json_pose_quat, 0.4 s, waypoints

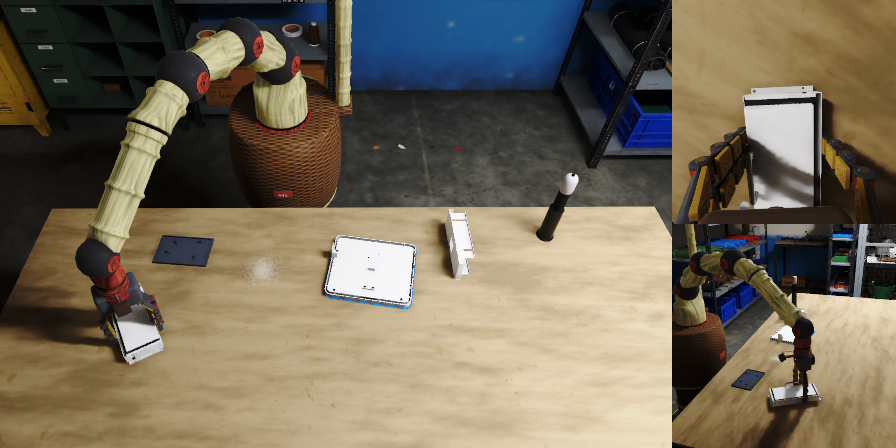R 733 -309 788, 0 -1 -100, 48 -88 1, 88. Base. Camera 1373 171 1893, -66 0 -75, 0 100 0
{"arm": {"position": [0.733, -0.309, 0.788], "rotation": [0.005, 0.968, 0.250, -0.001], "gripper": 0.088}, "base": [0.000, 0.000, 0.000]}

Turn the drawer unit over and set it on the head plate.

{"arm": {"position": [0.722, -0.249, 0.814], "rotation": [0.005, 0.992, 0.123, 0.002], "gripper": 0.079}}
